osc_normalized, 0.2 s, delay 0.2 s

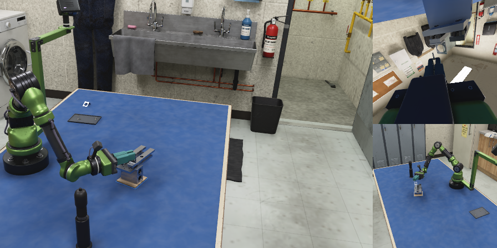R 453 -71 146, 74 67 1, -67 74 6, 6. Camera 770 -1210 832, -10 90 -42, 99 14 6

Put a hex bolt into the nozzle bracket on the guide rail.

[-0.004, -0.001, -0.043, 0.000, 0.000, 0.000, 0.99]
